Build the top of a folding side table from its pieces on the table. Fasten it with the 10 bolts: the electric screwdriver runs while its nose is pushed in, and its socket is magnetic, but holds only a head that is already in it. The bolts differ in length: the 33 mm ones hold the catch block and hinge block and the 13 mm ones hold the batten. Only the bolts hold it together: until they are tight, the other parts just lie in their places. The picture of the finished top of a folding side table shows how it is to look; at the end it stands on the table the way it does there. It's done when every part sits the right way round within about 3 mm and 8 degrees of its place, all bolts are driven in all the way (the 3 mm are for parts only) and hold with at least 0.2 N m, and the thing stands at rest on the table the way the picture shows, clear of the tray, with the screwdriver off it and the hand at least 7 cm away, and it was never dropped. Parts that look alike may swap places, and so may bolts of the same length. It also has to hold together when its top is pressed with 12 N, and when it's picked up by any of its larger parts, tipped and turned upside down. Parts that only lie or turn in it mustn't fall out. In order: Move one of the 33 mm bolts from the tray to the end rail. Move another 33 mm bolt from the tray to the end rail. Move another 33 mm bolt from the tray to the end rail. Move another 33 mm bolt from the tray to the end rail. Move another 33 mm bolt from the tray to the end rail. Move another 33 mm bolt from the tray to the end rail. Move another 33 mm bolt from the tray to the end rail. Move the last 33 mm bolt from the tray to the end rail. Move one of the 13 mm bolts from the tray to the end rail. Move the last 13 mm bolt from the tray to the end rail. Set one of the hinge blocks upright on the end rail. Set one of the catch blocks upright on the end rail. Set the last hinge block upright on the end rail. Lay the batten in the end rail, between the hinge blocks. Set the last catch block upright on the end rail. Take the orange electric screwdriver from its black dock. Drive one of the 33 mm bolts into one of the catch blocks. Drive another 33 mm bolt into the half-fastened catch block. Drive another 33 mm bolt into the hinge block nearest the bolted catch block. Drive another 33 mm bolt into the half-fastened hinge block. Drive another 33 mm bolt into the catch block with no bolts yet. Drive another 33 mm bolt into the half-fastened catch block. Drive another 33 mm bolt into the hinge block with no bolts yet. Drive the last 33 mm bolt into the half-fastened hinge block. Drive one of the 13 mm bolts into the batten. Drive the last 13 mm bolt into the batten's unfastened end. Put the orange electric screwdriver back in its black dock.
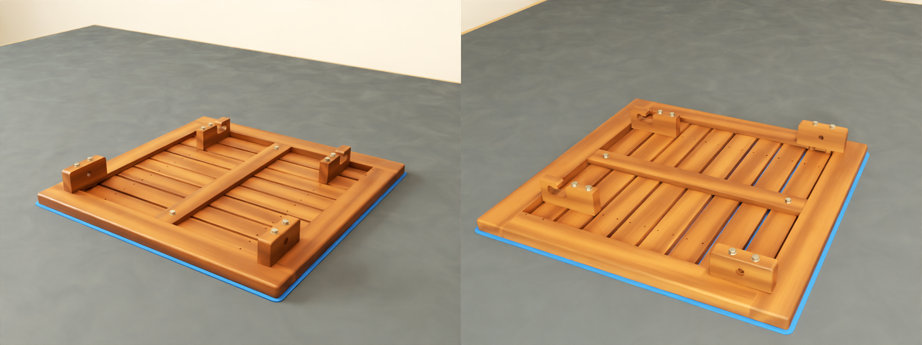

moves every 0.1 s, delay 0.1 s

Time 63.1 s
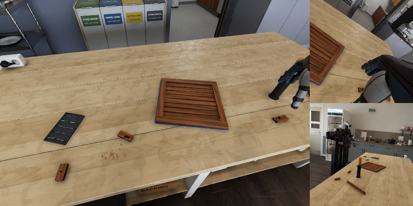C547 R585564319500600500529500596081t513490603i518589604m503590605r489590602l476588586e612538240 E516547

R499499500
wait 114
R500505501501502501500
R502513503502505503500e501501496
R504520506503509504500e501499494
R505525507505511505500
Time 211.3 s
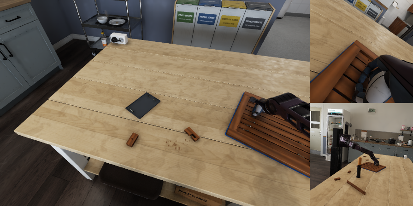C547 R613633357490599510558498581000t516531591i517547592m505537555r492535549l482535544e596568270 E516547

Rm500500505r500500503l501498504
R497499497m500500504r500500503
R495499494m500500502r500500502
R495498493r500500502l500500502
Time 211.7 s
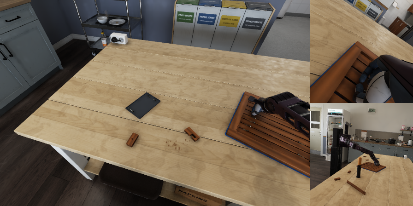C547 R612633358490599510558498581000t515530591i516548592m505537561r492535553l482533548e595569270 E516547

R496499496m500500501
hold
Rr500499501
hold
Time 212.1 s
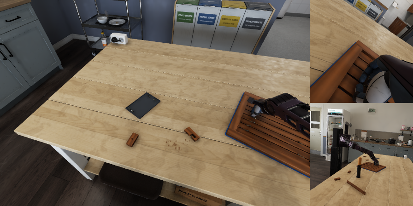C547 R611633356490599510558498581000t515530591i516548592m505536562r492535555l482533550e597568269 E516547

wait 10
R499498499t499497500i499503500
R500495500
R501492501t500497500
R500487501
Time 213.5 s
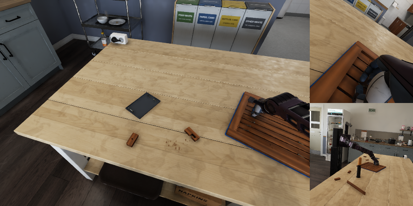C547 R611631356490599510558498581003t514528591i515551592m505536563r492534555l482533550e597568269 E516547

R499480500i500501500e505487498
R496472498501501500500
R490469493502503502500
R479473483504506505500
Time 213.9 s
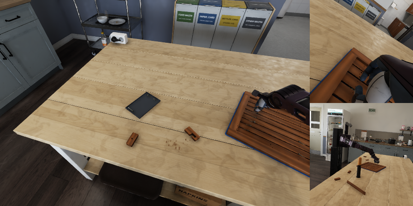C547 R609620355489599511560497580004t515527591i515552592m505536563r492534555l482533550e601561266 E516547

R469481475507509508500
R463490470509511509500
R462498470509512510500
R464503473508511509500
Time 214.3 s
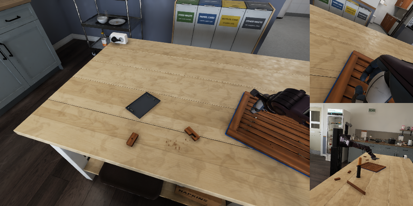C547 R597615346482595524570496571005t515527591i515552592m505536563r492534555l482533550e606559257 E516547

R470506478506509508500
R476506483505507506500e502506491
R484505489503504504500
R491502495502502502500
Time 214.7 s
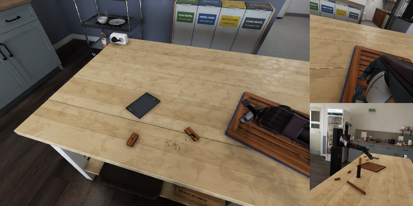C547 R585618338476590535579497562005t515527591i515552592m505536563r492534555l482533550e609564250 E516547

R497501498
hold
hold
hold
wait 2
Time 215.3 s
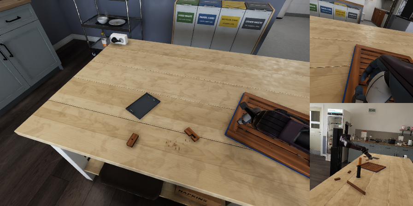C547 R584619337475590536579497561005t515527591i515552592m505536563r492534555l482533550e609565249 E516547

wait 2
B500503502
B499512506
B497523511
B496535517
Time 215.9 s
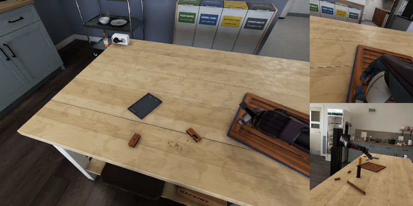C547 R584619338475590536579498561005t515527591i515552592m505536563r492534555l482533550e607565250 E516547

B495545522
B494553525
B493559528
B492564531
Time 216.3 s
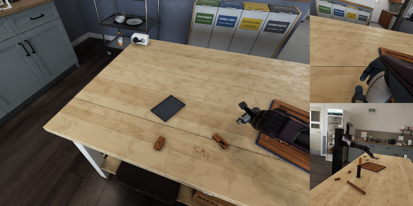C547 R584619338475590536579498561005t515527591i515552592m505536563r492534555l482533550e612565248 E516547

B492565532
B492565532
B492562531
B493559529
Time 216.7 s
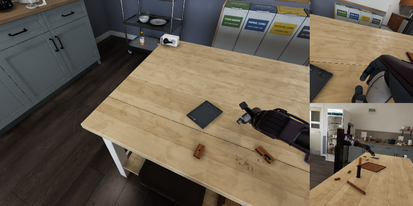C547 R584618337475590536579497561005t515527591i515552592m505536563r492534555l482533550e613565247 E516547

R499499499 B494552525
B495544521
B496534517
B498523512
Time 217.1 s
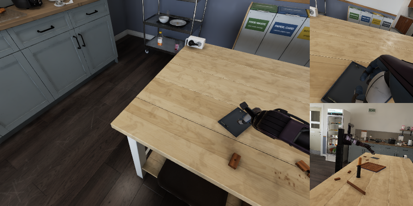C547 R585618337475590536580497561005t515527591i515552592m505536563r492534555l482533550e612565248 E516547

B499511505
hold
hold
hold
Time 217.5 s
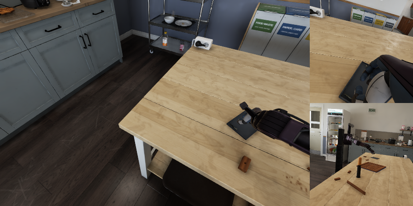C547 R585619337475590536580497561005t515527591i515552592m505536563r492534555l482533550e609565249 E516547

hold
hold
hold
hold
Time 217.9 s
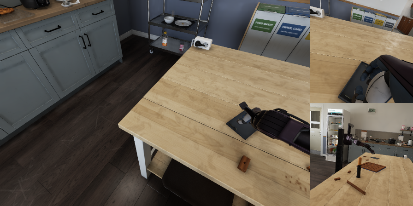C547 R584618337475590536579497561005t515527591i515552592m505536563r492534555l482533550e609565249 E516547

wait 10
R498506500
R497516500500501500500
R496523501500502500500
R496525501500502500500
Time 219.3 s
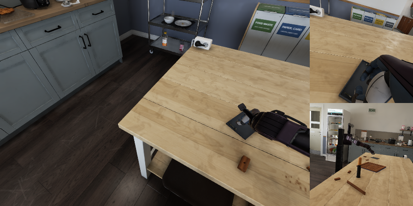C547 R584622338475590536580498560005t515527591i515552592m505536563r492534555l482533550e608567250 E516547

R496522500500502500500
R497516500
R499510500
R500507501
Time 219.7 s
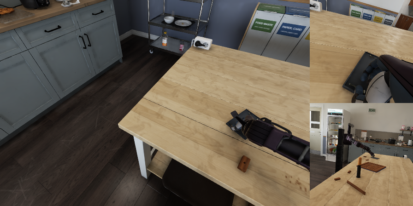C547 R583631338476590537581498558005t515527591i515552592m505536563r492534555l482533550e606572252 E516547

R501505502
R502504502
R503503502
R504503502
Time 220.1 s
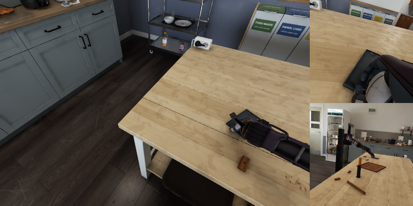C547 R584633339476590537581498558004t515527590i515552592m505536563r492534555l482533550e606573252 E516547

hold
R502503501t498500501
Rt498502501i500497500
R500502500t499504501i501495500
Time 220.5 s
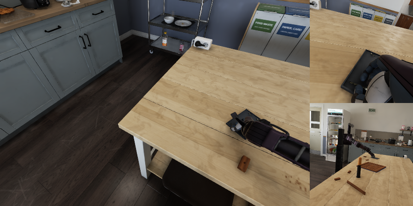C547 R585634340476590537581498558004t516527590i515552592m505536563r492534555l482533550e606573253 E516547

Rt499504500i500495500
Rt499503500i500495500
Rt499502500i501495499
Rt499502500
